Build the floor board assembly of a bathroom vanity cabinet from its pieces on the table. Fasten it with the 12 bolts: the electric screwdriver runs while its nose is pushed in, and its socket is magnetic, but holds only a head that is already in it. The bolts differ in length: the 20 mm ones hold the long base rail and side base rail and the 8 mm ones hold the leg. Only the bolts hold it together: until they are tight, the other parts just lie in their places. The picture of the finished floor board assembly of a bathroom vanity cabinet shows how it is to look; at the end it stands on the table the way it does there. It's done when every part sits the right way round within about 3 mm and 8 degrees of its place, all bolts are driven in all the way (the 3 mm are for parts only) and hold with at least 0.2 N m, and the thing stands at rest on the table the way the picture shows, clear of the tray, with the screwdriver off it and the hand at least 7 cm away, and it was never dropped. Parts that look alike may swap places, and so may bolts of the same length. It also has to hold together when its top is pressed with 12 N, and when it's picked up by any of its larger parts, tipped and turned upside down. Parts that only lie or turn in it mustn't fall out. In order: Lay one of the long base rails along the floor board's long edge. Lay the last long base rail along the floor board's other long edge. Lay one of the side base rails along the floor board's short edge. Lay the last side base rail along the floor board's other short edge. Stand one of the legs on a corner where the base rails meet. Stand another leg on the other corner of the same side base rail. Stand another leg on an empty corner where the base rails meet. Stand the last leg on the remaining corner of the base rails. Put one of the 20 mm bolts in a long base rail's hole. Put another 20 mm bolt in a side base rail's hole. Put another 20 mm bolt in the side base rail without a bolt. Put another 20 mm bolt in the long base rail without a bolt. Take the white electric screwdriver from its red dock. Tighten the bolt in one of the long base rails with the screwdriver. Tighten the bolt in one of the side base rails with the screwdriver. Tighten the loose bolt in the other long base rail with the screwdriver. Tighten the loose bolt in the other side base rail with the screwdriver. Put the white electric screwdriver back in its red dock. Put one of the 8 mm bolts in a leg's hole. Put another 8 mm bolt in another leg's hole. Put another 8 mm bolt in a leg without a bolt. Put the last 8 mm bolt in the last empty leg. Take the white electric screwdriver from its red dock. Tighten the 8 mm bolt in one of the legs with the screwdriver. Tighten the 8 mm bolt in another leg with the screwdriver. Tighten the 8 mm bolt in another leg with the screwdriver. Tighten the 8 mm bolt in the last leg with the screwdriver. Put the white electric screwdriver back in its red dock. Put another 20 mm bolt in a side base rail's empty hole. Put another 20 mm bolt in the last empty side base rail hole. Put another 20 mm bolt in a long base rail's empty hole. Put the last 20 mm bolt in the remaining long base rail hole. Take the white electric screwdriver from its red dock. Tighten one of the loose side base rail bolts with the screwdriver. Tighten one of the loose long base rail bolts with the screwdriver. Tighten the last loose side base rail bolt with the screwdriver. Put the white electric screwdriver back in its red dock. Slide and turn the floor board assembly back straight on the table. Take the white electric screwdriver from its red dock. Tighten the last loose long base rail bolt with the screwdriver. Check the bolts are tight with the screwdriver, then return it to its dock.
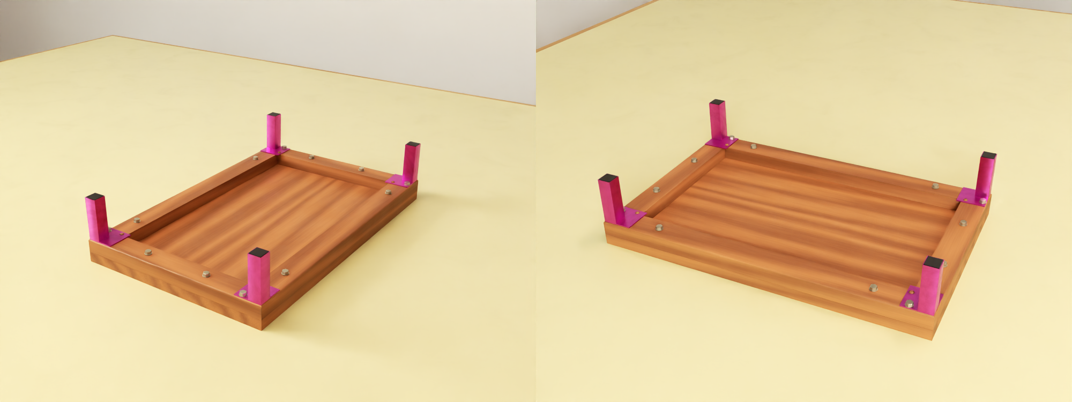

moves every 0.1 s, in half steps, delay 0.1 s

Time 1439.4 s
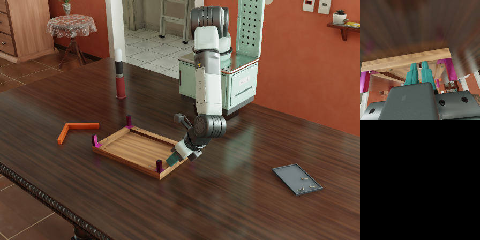C528 R491706552449577539441502419011e519598582

hold
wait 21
R500498500
R500492500
R503484499
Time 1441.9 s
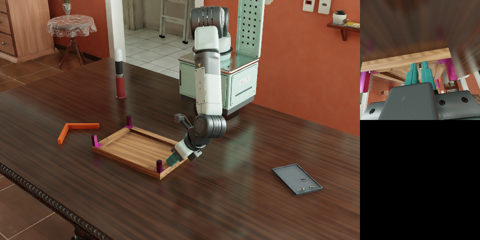C528 R491706552449577539441502419011e519598582

R508478498499500497500
R521478497503498492500
R533482497505496484500
R548494500509494479500
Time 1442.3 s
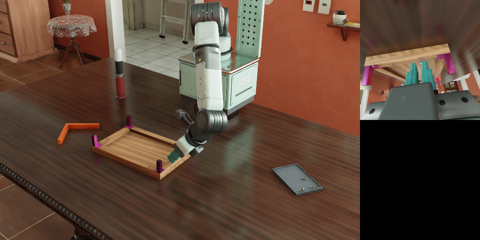C528 R493702552451578539442503419011e519594582

R562508504510494473500
R571518508511492469500
R577518507509492465500
R580516505509490465500
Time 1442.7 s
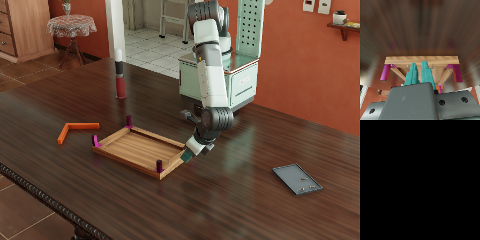C528 R505703552463583542448519417011e518594583

R582516503507490464500
R584516503505490463503
R584514500502490463500
R584512495501488465500
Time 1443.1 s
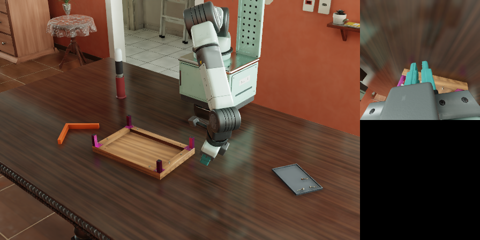C528 R521706553482588544461535415011e515597583

R581508493500488464497
R580506490498490463500
R581502489497490465500
R584500488494488465500
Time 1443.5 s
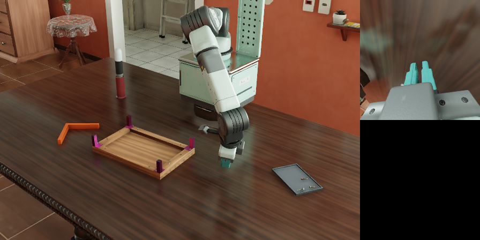C528 R538708552501590543478543412010e513600582

R581498486493488467500
R578498487491490466500
R581498486490490465500
R579496485487490468500
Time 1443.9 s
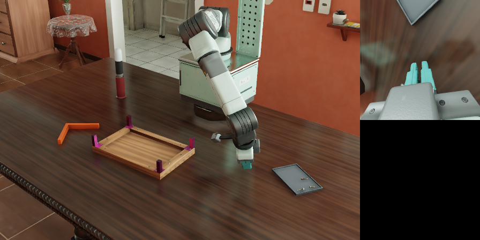C528 R555708549520589540496542409010e512605581

R580492483487490468500
R580490480485490469500
R578490479483492467500
R579488478482492469500
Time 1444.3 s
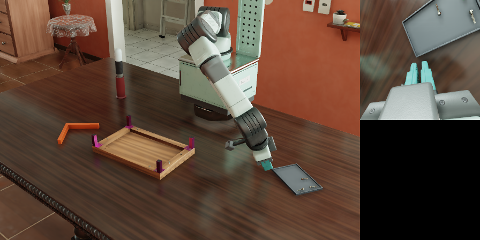C528 R572707546537586534512532406010e512610581

R577486477481492471500
R576484475478492471500
R569486476478494471500
R559492476482494476500
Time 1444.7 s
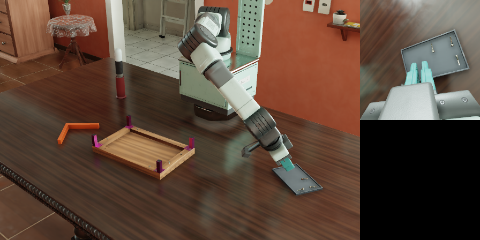C528 R588704541553581526523515404010e512615580

R545502482486496481500
R532512487489498488500
R513520494494500494500
R504522498
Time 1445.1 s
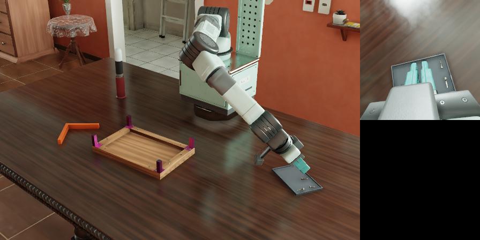C528 R598704537563575519527501404010e514621580

R500518500
R500510500
hold
hold
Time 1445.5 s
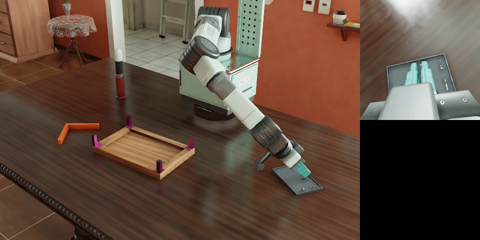C528 R598708536564575518527500404010e514624580

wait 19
R500504500
R500508500
R502512501
R502512501
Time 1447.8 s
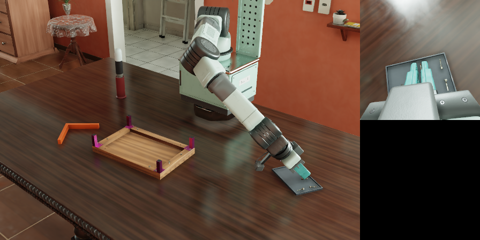C528 R598709536564575518527501404010e514625580

R500510500
R500510500
R500508500
hold
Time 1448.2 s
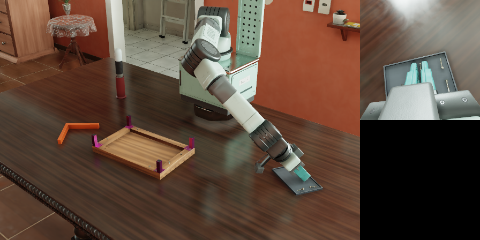C528 R598711537564575518527501404010e515626580

hold
R500500500500500500497
R500500500500500500497
R500500500500500500497
R500500500500500500497
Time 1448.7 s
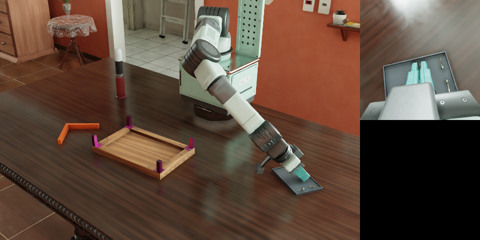C528 R598711536564575518527501404007e515627580

hold
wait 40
R500498500
R497492501
R496484499
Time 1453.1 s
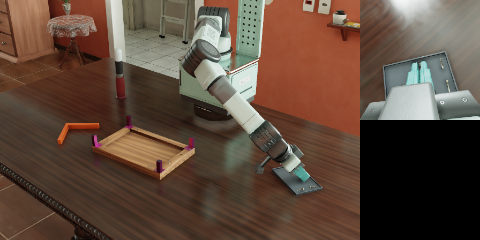C528 R598711536564575518527501404006e515627580

R488474500499502502500
R477466499499504504500
R457460496497506508500
R438458493497508512500
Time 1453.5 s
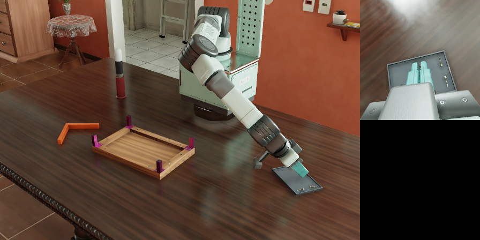C528 R596706536563576517526500403006e512622580

R419460492495510518500
R407466492496512521500e456432519
R402468493497512519500
R402470493499512521500
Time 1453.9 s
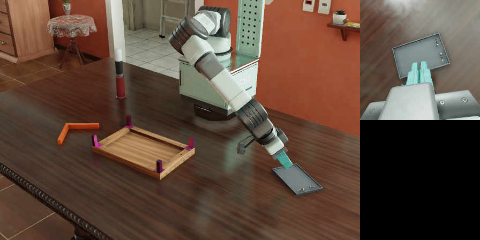C528 R580698535555583510519500402006e504607583

R400470492497512522500
R399472494497512522500
R398474503499512521500
R399478513499514523500
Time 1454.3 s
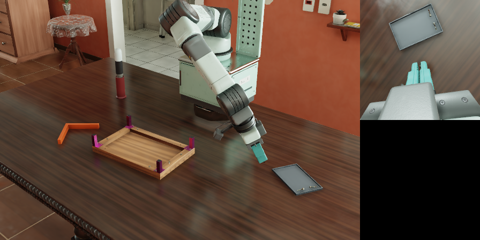C528 R560692534543590504510500400006e497594589

R398484521501514524500
R399490530501514524500
R398496539500516526500
R401498543500516526500
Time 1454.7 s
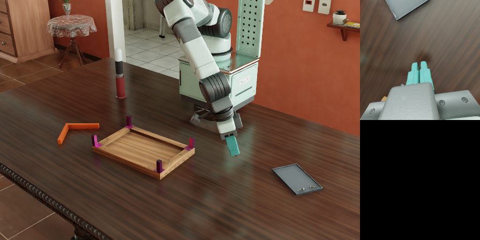C528 R538688538528596500499501400006e493582595

R398500546502516525500
R398500546504516527500
R404504545504514527500
R404506545504514527500
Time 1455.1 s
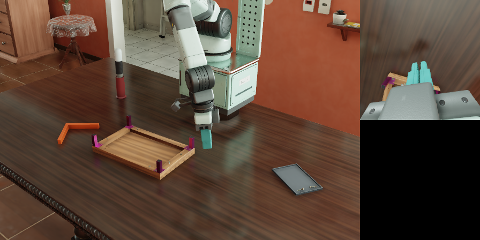C528 R518688547510600499487500401006e494571602

R400504547504516527500
R400500547507516526500
R404498547507516526500
R403496549507516526500
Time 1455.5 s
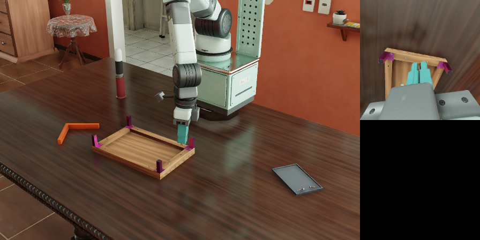C528 R497689557491600502477500403006e496565605

R404496547508514524500
R403498549510516525500
R412502555510516525500
R421506563510516525500
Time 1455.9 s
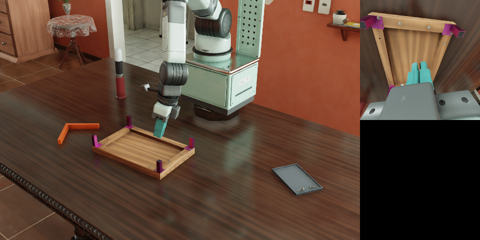C528 R477688567475596510466500406006e498563605

R427514572511516527500
R433522581512516525500
R441526583512516525500
R444528585512516525500
